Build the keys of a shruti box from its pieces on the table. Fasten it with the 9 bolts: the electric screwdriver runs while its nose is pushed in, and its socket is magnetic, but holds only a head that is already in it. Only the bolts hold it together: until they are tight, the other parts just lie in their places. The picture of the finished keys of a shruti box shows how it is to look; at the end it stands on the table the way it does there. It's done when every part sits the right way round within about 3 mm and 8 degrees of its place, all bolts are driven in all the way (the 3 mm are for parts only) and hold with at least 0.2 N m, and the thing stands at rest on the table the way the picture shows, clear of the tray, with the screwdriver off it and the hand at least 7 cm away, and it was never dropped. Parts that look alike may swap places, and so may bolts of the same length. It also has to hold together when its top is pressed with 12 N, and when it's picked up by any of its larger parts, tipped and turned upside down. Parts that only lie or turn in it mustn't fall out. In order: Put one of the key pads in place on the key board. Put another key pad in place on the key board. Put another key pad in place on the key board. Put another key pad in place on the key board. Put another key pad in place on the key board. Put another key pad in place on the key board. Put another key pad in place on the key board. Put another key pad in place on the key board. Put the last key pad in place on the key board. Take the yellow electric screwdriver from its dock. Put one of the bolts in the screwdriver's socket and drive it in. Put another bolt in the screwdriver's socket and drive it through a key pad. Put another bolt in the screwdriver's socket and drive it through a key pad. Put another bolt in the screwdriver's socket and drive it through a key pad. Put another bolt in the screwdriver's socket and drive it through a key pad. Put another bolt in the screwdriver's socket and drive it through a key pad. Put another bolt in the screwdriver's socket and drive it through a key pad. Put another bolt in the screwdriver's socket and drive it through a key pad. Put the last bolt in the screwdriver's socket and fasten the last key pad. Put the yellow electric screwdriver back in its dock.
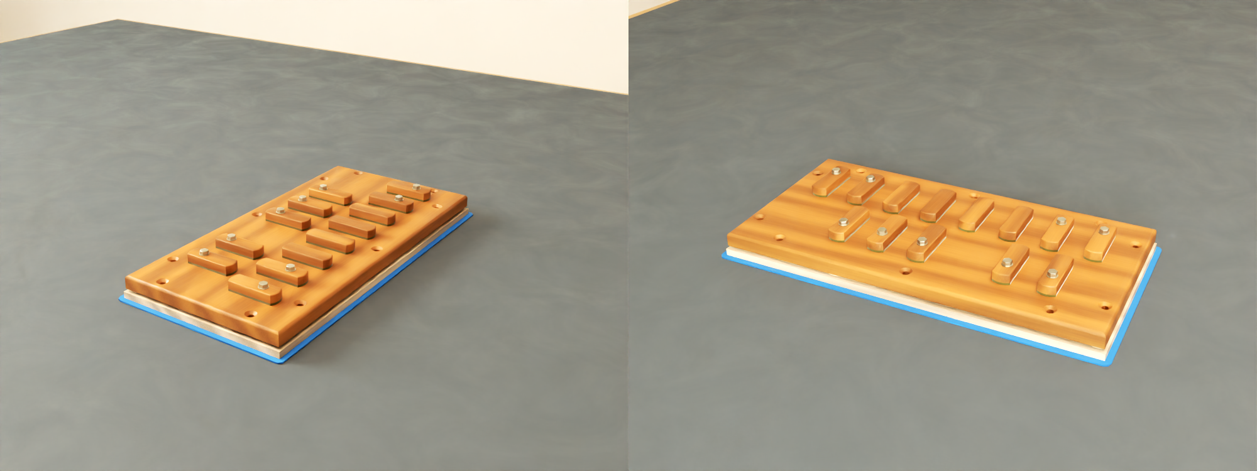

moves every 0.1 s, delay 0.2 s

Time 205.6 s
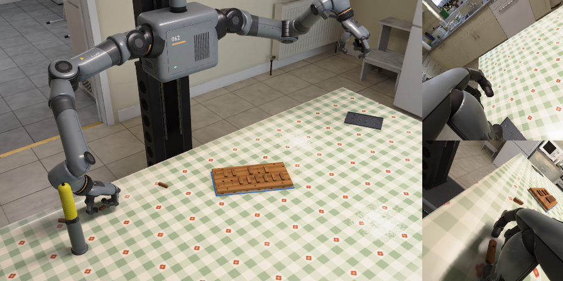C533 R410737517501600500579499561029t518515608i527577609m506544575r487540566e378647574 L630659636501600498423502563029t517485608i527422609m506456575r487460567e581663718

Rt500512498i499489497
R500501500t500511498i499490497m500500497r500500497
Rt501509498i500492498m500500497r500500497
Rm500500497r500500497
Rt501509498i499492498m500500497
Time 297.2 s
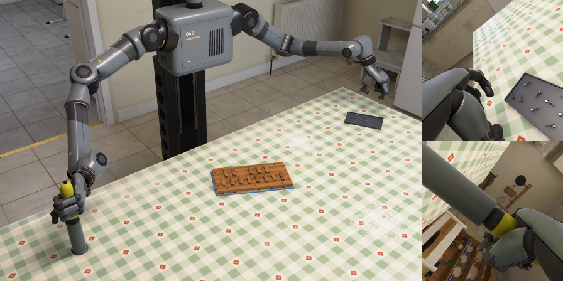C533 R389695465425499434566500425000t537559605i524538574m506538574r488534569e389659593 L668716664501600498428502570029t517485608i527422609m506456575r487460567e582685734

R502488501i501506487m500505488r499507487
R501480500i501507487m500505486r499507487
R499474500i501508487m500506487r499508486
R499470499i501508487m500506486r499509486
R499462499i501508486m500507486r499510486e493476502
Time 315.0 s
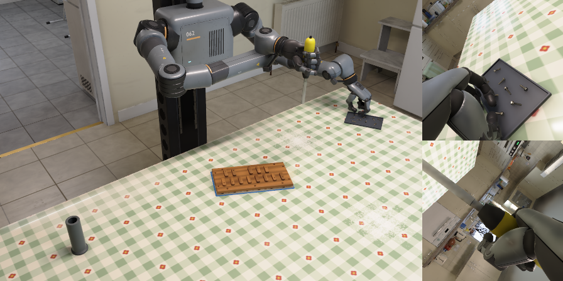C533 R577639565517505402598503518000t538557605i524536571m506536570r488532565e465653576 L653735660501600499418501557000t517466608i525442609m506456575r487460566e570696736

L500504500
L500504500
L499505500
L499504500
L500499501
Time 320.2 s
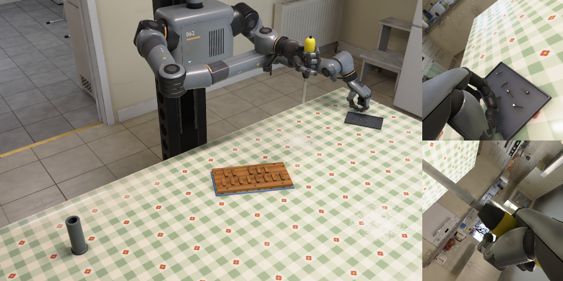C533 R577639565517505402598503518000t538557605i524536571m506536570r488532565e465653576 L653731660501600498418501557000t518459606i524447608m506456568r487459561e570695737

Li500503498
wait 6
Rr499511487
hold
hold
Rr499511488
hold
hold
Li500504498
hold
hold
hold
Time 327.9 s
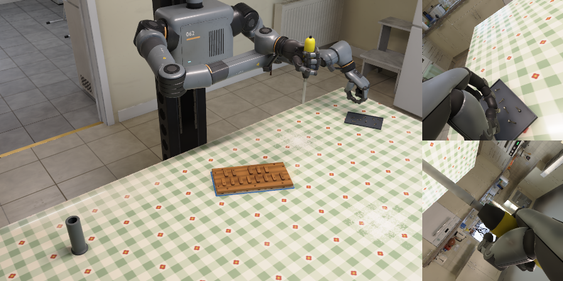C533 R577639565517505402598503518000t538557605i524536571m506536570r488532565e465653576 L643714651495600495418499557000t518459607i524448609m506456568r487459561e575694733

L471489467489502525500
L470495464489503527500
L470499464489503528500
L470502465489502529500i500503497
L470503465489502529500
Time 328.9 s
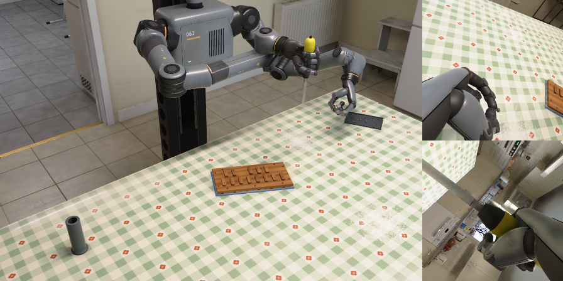C533 R577639565517505402598503518000t538557605i524536571m506536570r488532565e465653576 L608708613416545469449454573000t518459607i524447608m506456568r487459561e573703702

L467504464491503528500
L467504465491502527500
L467505468493501523500
L466505471495501518500e485504486
L467505475497500512500e490503495
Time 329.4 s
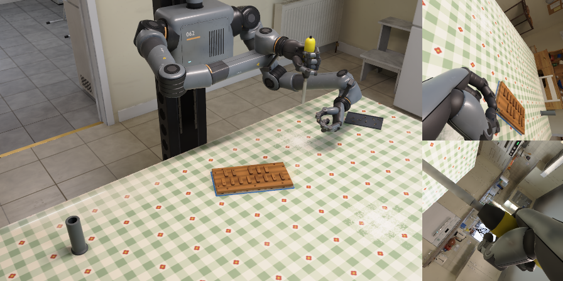C533 R577639565517505402598504518000t538557605i524536571m506536570r488532565e465653576 L589708593405492471479448583000t518459607i524447608m506456568r487459561e564707688

L470505479498500506500e495503502
L472505484
L475505487e492504502
L482503491500499500500
hold
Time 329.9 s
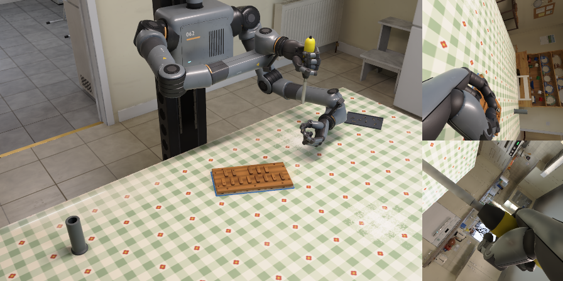C533 R577639565517505402598504518000t538557605i524536571m506536570r488532565e465653576 L572710581407476473488450586000t518459607i524447608m506456568r487459561e559709686

hold
hold
hold
hold
hold
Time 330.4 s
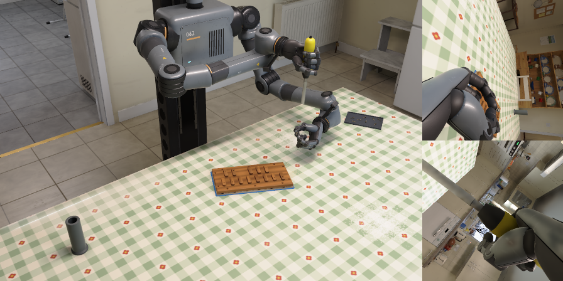C533 R577639565517505402598503518000t538557605i524536571m506536570r488532565e465653576 L569711580407476472487450585000t518459607i524447608m506456568r487459561e558709687

hold
hold
hold
hold
hold
hold
hold
hold
L499500500
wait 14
R500501500501499500500
R500509498502494498500
R499519496503489496500
R496526493503486496500
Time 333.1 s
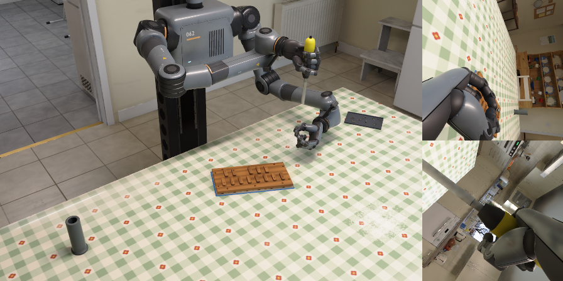C533 R577640565519506402598503519000t538557605i524536571m506536570r488532565e464654575 L569711580407476472487450585000t518459607i524447608m506456568r487459561e558709687

R495528492503485496500
R496529493504484496500r499511488
R497529494504484496500
R498527494504485497500
R498523494504487497500r499511488e480515504
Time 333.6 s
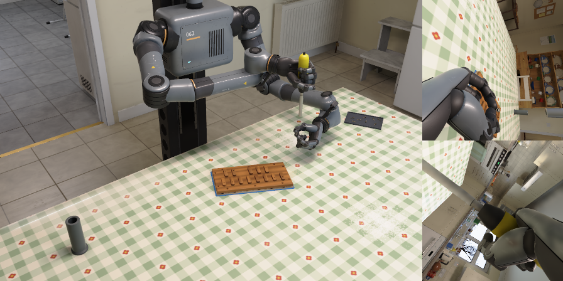C533 R577654562544508411590494544000t538557605i524536571m506536570r488532564e448665575 L569711580407476472487449585000t518459607i524447608m506456568r487459561e558709687

R498514496502492498500
hold
hold
Rm500510487
hold
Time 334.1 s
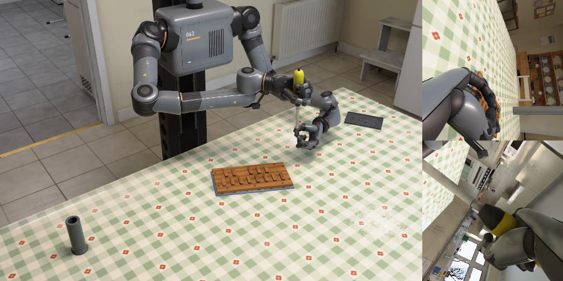C533 R576663561558509419582489557000t538557605i524536571m506536570r488532564e442670576 L569711580407476472487449585000t518459607i524447608m506456568r487459561e558709687

hold
R499499500
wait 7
Rr499512489
hold
hold
hold
R499502501500500501500
R499507502499500502500
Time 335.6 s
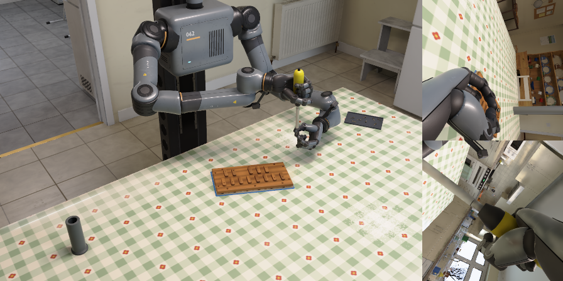C533 R576663561558509419582489557000t538557605i524536571m506536570r488532564e442670576 L569711580407476472487449585000t518459607i524447608m506456568r487459561e558709687

R499509502
R500508501
R500505501500501500500
hold
L500499501
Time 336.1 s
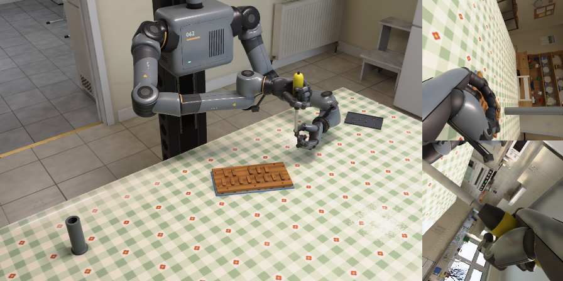C533 R576667561557509418582491556000t538557605i524536571m506536570r488532564e442672577 L569711580407476472487449585000t518459607i524447608m506456568r487459561e558709687

hold
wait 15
R500500500
R501500500
hold
R500500500
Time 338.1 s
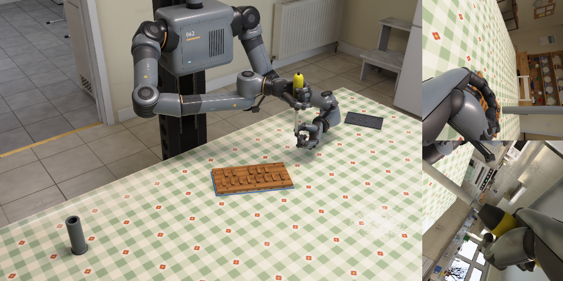C533 R576667561557508418582491556000t538557605i524536571m506536570r488532564e442672577 L569711580407476472487449585000t518459607i524447608m506456568r487459561e558709687

hold
Rr499512490
hold
R500500500 L500500500
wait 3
Rr499511489
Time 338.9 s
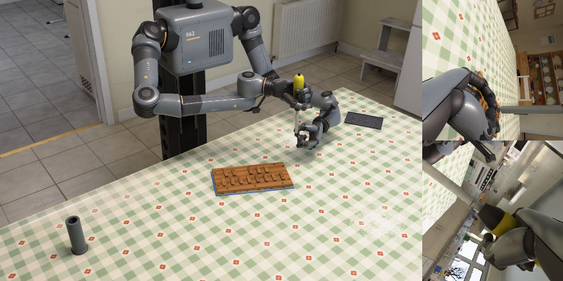C533 R577667561557508418582491556000t538557605i524536571m506536570r488532565e442673578 L569711580407476472487449585000t518459607i524447608m506456568r487459561e558709687

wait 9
R499500501
R499501501r499511488
hold
R500500501
R500500501
R501501501
hold
R501500501
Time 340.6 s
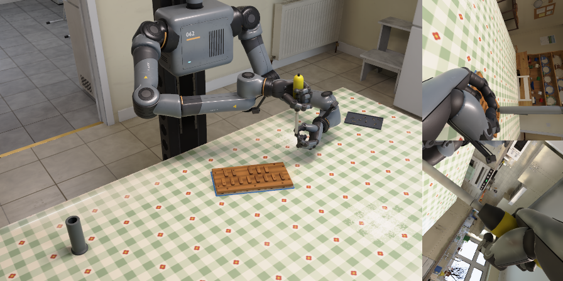C533 R577668561557508418582491556000t538557605i524536571m506536570r488532564e442673578 L569711580407476472487449585000t518459607i524447608m506456568r487459561e558709687

hold
R501499502
R502499502499500502500
R504499503498500503500 L499499500
R507499505497500505500
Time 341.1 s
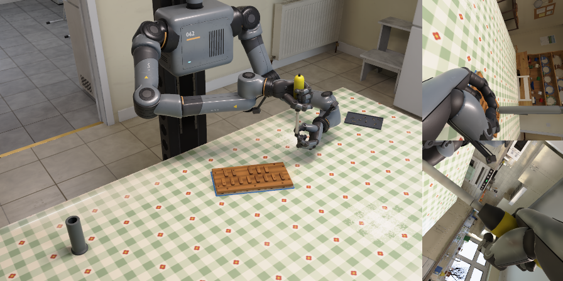C533 R577668562557509418582491556000t538557605i524536571m506536570r488532564e443673578 L569711580407476472487450585000t518459607i524447608m506456568r487459561e558709687

R509499507497500507500
R510499508496500508500
R510499507496500509500
R511500507496500509500r499512489
R511500507496500508500
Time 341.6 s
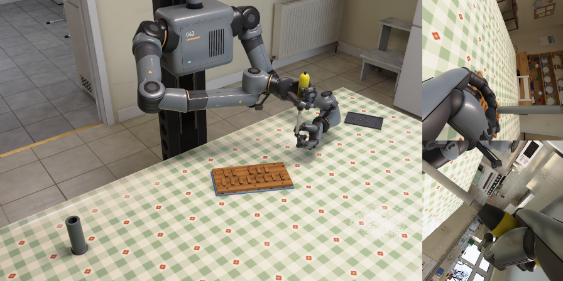C533 R582668564556509417583505556000t538557605i524536571m506536570r488532564e449663574 L569711580407476472487449585000t518459607i524447608m506456568r487459561e558709687

R510500506496500508500
R509500505497500507500e513481498
R505499503499500504500
hold
hold
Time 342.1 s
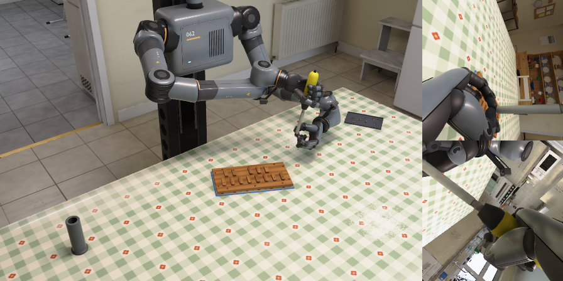C533 R587669567555510417581521555000t538557605i524536571m506536570r488532565e457654573 L569711580407476472487450585000t518459607i524447608m506456568r487459561e558709687

hold
hold
R500499501
hold
hold
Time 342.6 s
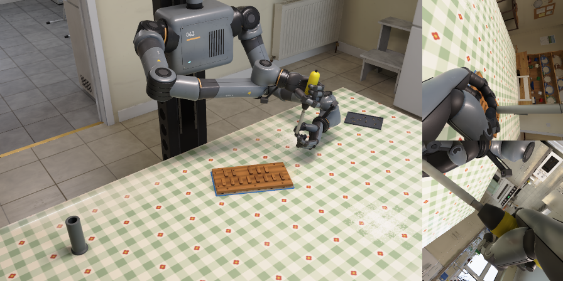C533 R587669567554510417581521555000t538557605i524536571m506536570r488532565e456654573 L569711580407476472487450585000t518459607i524447608m506456568r487459561e558709687

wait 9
Lt501499500i500502499
R500499500 Lt500501500i500499500
hold
R500497500 Lt500502500i500498500
R501494501 Lt500503500i500497500
R501490501 L500500501t500504500i500496500
R497487499501501500500 L506500505
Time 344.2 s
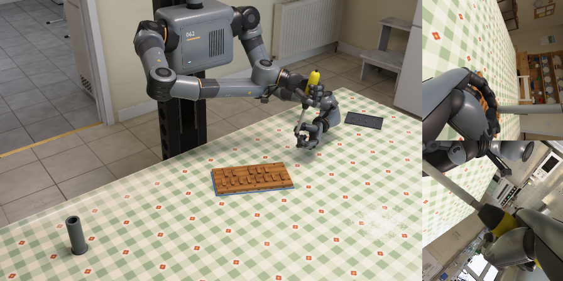C533 R588668567554510417581521555000t538557605i524536571m506536570r488532565e457654573 L569711580407476472487449585000t518460607i525446608m506456568r487459561e558709687

R492485496501502500500 L514500512t499503500i500497500m500500503r500501503
R481490490501505499500 L520498518t499503501m500500505r500501504
R467497483501508498500 L525495522i500499501m500500505r500501505
R459502479501509498500e466503496 L524494519501503495500m500500504r500500503
R457502478500509498500 L520494512503507488500t500501500
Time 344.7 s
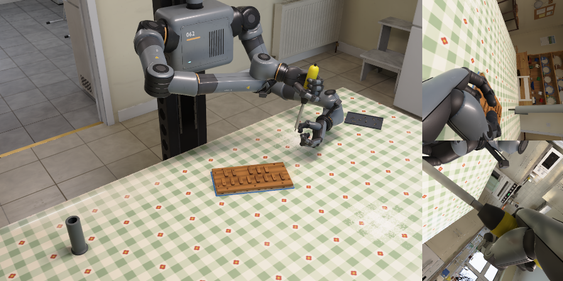C533 R582663564550510414584520551000t538557605i524536571m506536570r488532565e450652572 L576710585407476472487449585000t517465607i525441608m506456572r487460564e562708690

R458502478500509498500 L507496497504511482500
R458503478501510498500 L493499482504514477500r500500501
R458502478501510497500e466501503 L484501473503515474500
R457502478500510497500 L481501472502515473500
R457503477500510498500 L479502472500514474500
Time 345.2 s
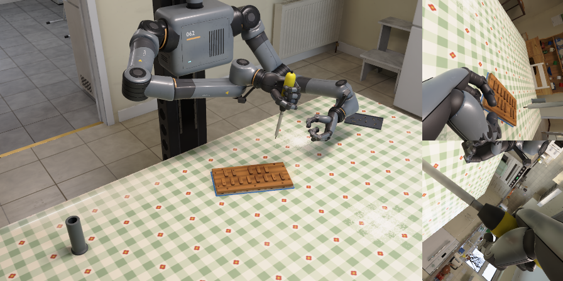C533 R559664552536509407592516537000t538557605i524536571m506536570r488532565e431654572 L580710585401506489487449585001t517466607i525441609m506456575r487460566e574699682

R458503477500510498500 L479503472499514474500
R458502477500510497500e468497508 L479503471497515474500
R458503477499510497500 L478504472496515473500
R459502478499510498500m500509486 L476503472494514474500
R459502480500510498500e473492511 L476502472492514475500
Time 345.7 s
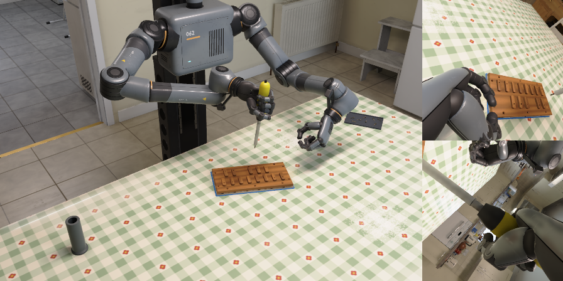C533 R535666540519507402597511520000t538557605i524536571m506536570r488532564e413653576 L571714571416552514488457589001t517466607i525441609m506456575r487460567e577690666

R459503480499509497500 L476503473491514475500
R459504479499509498500 L476503474490514475500
R464510481499509498500 L476504473489515477500
R471519485500507498500e487500508 L477505473487515478500
R482525490500505499500 L477506474485515478500e489496489
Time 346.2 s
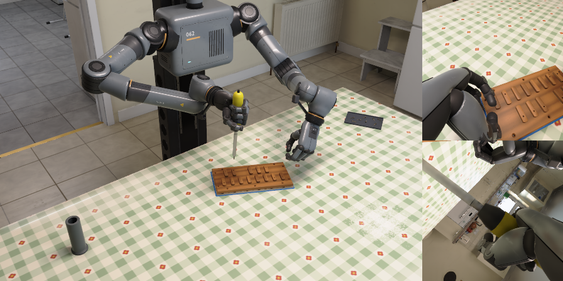C533 R512668528503504400600507503000t538557605i524536571m506536570r488532564e399650583 L560717555454586521498475597001t517466607i525441609m506456575r487460567e572683654

R492524496 L477506475485514479500
R498523500 L479504478485513482500
R499523501 L483505484487511485500
R500515501 L489502490491507491500
R500506501m500510487 L495501496
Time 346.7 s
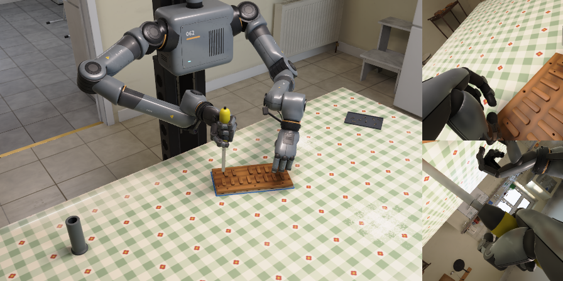C533 R505681525497503400600505497000t538557605i524536571m506536570r488532564e398654584 L550720541494600504519497598001t517466607i525441609m506456575r487460567e567682650

hold
hold
hold
hold
hold
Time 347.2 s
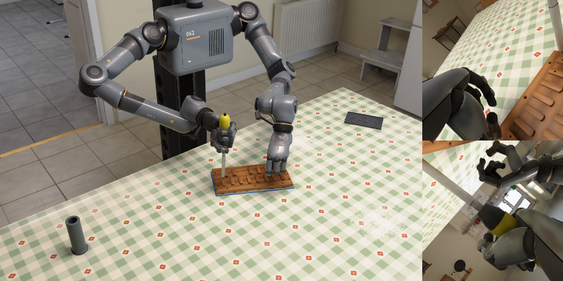C533 R505684525497503400600505497000t538557605i524536571m506536570r488532564e399655584 L548720539499600499523502597001t517466607i525441609m506456575r487460567e566682650

hold
hold
hold
hold
hold
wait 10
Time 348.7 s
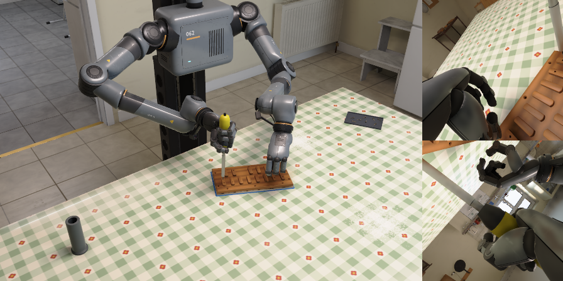C533 R505684525497503400600505497000t538557605i524536571m506536570r488532564e399655584 L548720539499600499522502597001t517466607i525441609m506456575r487460567e566682650

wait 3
R501499501
R503500501
R503501501
R502503501
R501503501
R501502501
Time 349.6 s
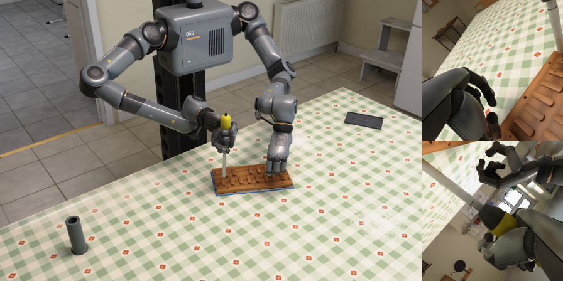C533 R506684525497503400600505497000t538557605i524536571m506536570r488532564e400656584 L548720539499600499522502597001t517466607i525441609m506456575r487460567e566682650

R500501501
R500501501
R500501500
hold
R500500500
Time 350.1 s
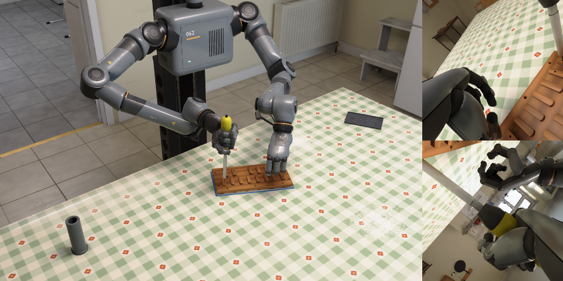C533 R507686525497503400600505497000t538557605i524536571m506536570r488532564e400657584 L548720539499600499522502597001t517466607i525441609m506456575r487460567e566682650

R500500501
R499501501
R499501501
R499501500
hold
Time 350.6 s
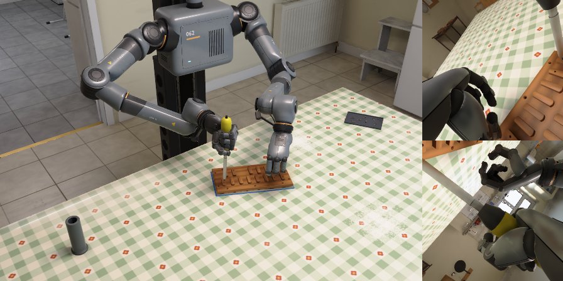C533 R506687525497503400600505497000t538557605i524536571m506536570r488532564e400657584 L548720539499600499522502597001t517466607i525441609m506456575r487460567e566682650

R500500501
R501501501
hold
R500499500
hold
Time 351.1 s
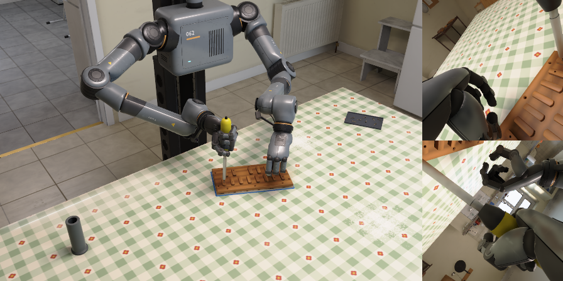C533 R506687525497503400600505497000t538557605i524536571m506536570r488532564e400658584 L548720539499600499522502597001t517466607i525441609m506456575r487460567e566682650

R500499501
hold
hold
R500499500m500510488
hold
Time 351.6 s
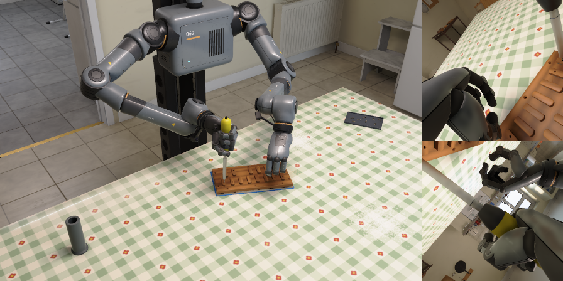C533 R506687525497503400600505497000t538557605i524536571m506536570r488532564e400658584 L548720539499600499522502597001t517466607i525441609m506456575r487460567e566682650

hold
hold
hold
Rm500510487
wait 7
R500499501
hold
R500498501
R500497500
R500497499
hold
hold
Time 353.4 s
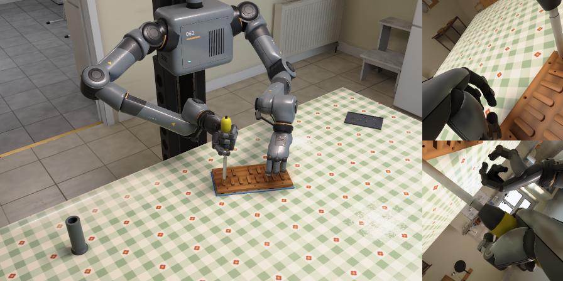C533 R506687525497503400600505497000t538557605i524536571m506536570r488532564e400657584 L548720539499600499522502597001t517466607i525441609m506456575r487460567e566682650

hold
hold
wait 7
Rm500509486
hold
hold
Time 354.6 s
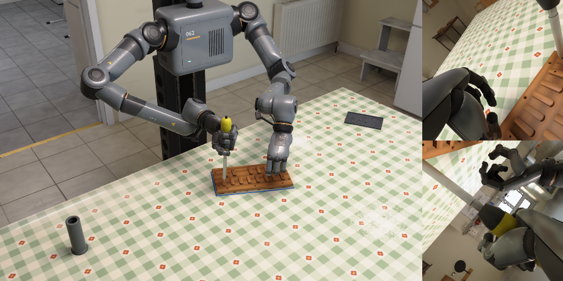C533 R506687525497503400600505497000t538557605i524536571m506536570r488532564e400657584 L548720539499600499522502597001t517466607i525441609m506456575r487460567e566682650

hold
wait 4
R500500500m500510487
R500501500
hold
R499501501
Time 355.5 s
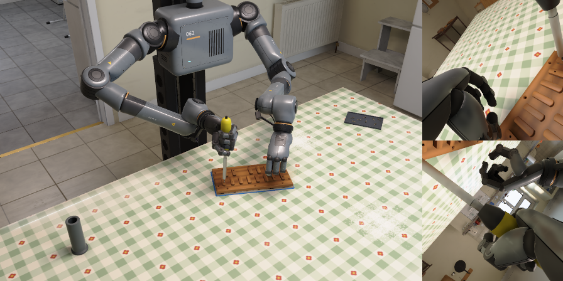C533 R507687525497503400600505497000t538557605i524536571m506536570r488532564e400658584 L548720539499600499522502597001t517466607i525441609m506456575r487460567e566682650

R499501500
hold
R499500499
hold
R499500500
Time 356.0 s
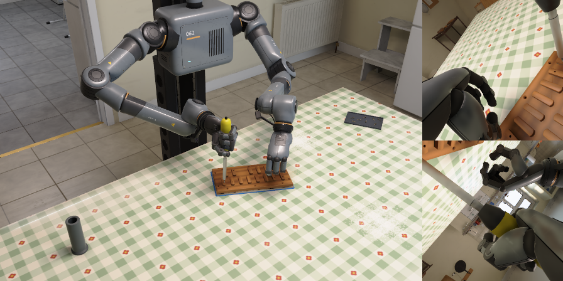C533 R506687525497504400600505497000t538557605i524536571m506536570r488532564e400658584 L548720539499600499522502597001t517466607i525441609m506456575r487460567e566682650

hold
R500499501
R500500501
R500501501
R500502500
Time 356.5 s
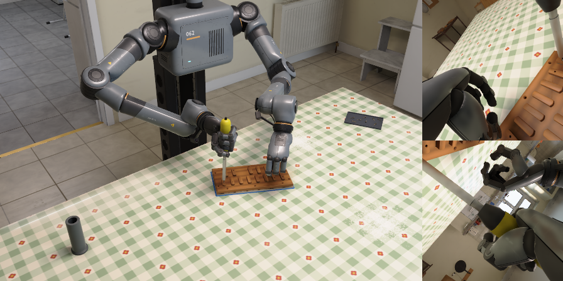C533 R506688525497503400600505497000t538557605i524536571m506536570r488532564e400658584 L548720539499600499522502597001t517466607i525441609m506456575r487460567e566682650

R501502499
R500501500r499512490
R500501500
R500501500
R500501500
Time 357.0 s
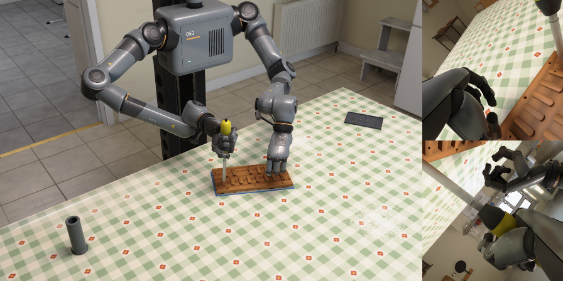C533 R506689524497503400600505497000t538557605i524536571m506536570r488532565e400659584 L548720539499600499522502597001t517466607i525441609m506456575r487460567e566682650

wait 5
Rr499511489
hold
hold
hold
hold
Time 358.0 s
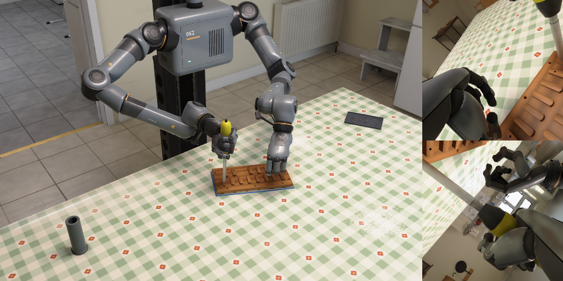C533 R506689524497504400600505497000t538557605i524536571m506536570r488532564e400659584 L548720539499600499522502597001t517466607i525441609m506456575r487460567e566682650

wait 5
R500501500
R500503500
R500505500
hold
R500504500
R500504501
R500505501i501507485
hold
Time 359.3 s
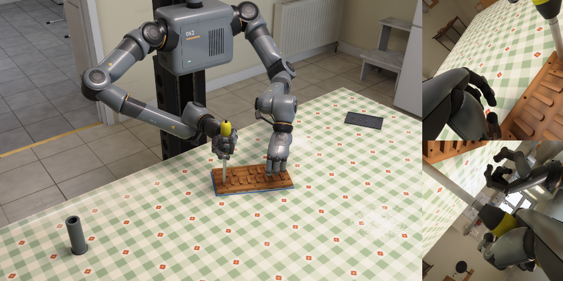C533 R506690524497504400600505497000t538557605i524536571m506536570r488532564e400659584 L548720539499600499522502597001t517466607i525441609m506456575r487460567e566682650

hold
R500505500
hold
hold
R500505501
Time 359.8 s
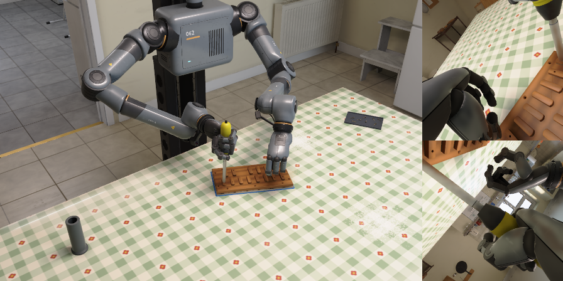C533 R506690524497504400600505497000t538557605i524536571m506536570r488532564e400659584 L548720539499600499522502597001t517466607i525441609m506456575r487460567e566682650

hold
hold
R500505500
hold
R500505501
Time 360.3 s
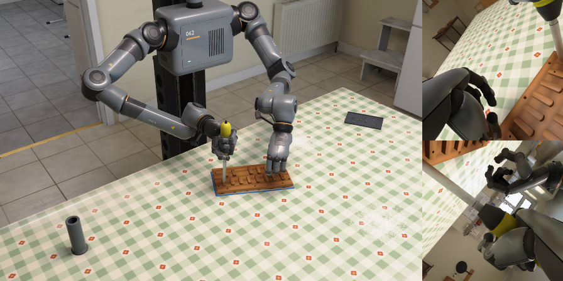C533 R506691524497504400600505497000t538557605i524536571m506536570r488532564e400660584 L548720539499600498522502597001t517466607i525441609m506456575r487460567e566682650

hold
hold
R500505500
Ri501508486
R500505501
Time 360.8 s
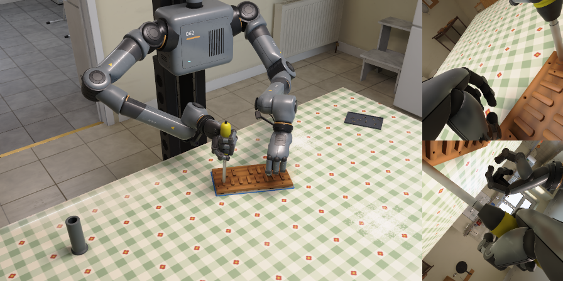C533 R506691524497504400600505497000t538557605i524536571m506536570r488532564e400660585 L548720539499600499522502597001t517466607i525441609m506456575r487460567e566682650

hold
hold
hold
R500505500
hold
